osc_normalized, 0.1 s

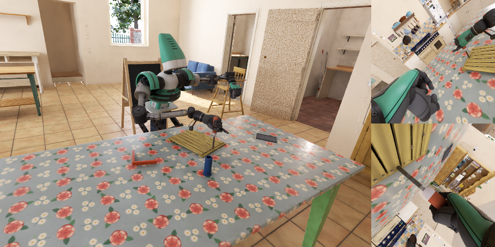R 711 -152 921, 93 -34 -12, 31 93 -19, 0, tips 33 78 95, 29 110 121, 6 34 71, -9 30 66, -21 29 66. L 551 240 1008, 22 -14 -97, -79 55 -26, 3, tips 18 -34 107, 18 -60 108, 6 -43 74, -10 -40 66, -21 -39 59. Base. Camera 1310 -1151 1424, -61 69 -38, 73 68 6

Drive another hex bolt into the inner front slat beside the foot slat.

[-0.013, 0.035, 0.017, -0.057, -0.024, 0.001, 1.00, 0.000, 0.000, 0.000, 0.000, 0.000, 0.000, 0.000, 0.000, 0.000, 0.000, 0.000, 0.000, 0.000, 0.000, 0.000, 0.000, 0.000, 0.000, 0.000, 0.000, 0.000, 0.94, 0.000, 0.000, 0.000, 0.000, 0.000, 0.000, 0.000, 0.000, 0.000, 0.000, 0.000, 0.000, 0.000, 0.000, 0.000, 0.000, 0.000, 0.000]
